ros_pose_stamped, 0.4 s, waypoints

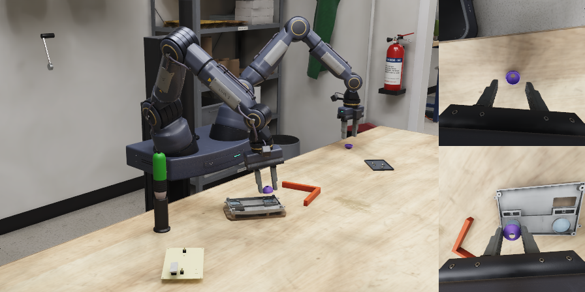R 520 -179 66, 9 12 -99, -58 -80 -15, 34. L 369 544 61, 0 -1 -100, 18 98 -1, 52. Base. Camera 1477 -1374 644, -67 69 -28, 72 70 0
right_pose: {position: {x: 0.5201, y: -0.1791, z: 0.0661}, orientation: {x: -0.948, y: 0.308, z: -0.026, w: 0.071}}
right_gripper: {position: 0.0339}
left_pose: {position: {x: 0.3686, y: 0.5437, z: 0.0610}, orientation: {x: -0.092, y: -0.996, z: 0.004, w: 0.001}}
left_gripper: {position: 0.0521}
base: {forward: 0.0000, left: 0.0000, turn_left: 0.000}

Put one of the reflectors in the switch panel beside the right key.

right_pose: {position: {x: 0.5201, y: -0.1791, z: 0.0621}, orientation: {x: -0.948, y: 0.308, z: -0.026, w: 0.071}}
right_gripper: {position: 0.0244}
left_pose: {position: {x: 0.3693, y: 0.5434, z: 0.0621}, orientation: {x: -0.092, y: -0.996, z: 0.004, w: 0.000}}
base: {forward: 0.0000, left: 0.0001, turn_left: 0.000}
